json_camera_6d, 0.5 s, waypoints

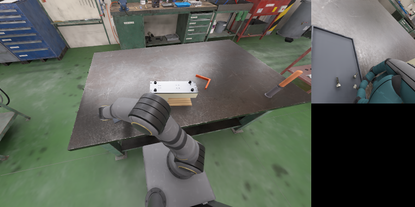R -216 82 702, -1 63 77, 28 -74 61, 0, tips 15 34 90, 17 45 91, 5 38 52. Base. Camera 1390, 0 -59 -80
{"arm": {"position": [-0.216, 0.082, 0.702], "rotation": [-0.961, -0.222, 0.167, 0.278, -0.742, 0.610], "gripper": 0.000, "thumb": [0.015, 0.034, 0.090], "index": [0.017, 0.045, 0.091], "middle": [0.005, 0.038, 0.052]}, "base": [0.000, 0.000, 0.000]}

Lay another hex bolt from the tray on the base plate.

{"arm": {"position": [-0.193, 0.043, 0.694], "rotation": [-0.971, -0.206, 0.123, 0.237, -0.753, 0.614], "gripper": 0.000, "thumb": [0.015, 0.039, 0.088], "index": [0.017, 0.040, 0.088], "middle": [0.005, 0.038, 0.052]}, "base": [0.000, 0.000, 0.000]}
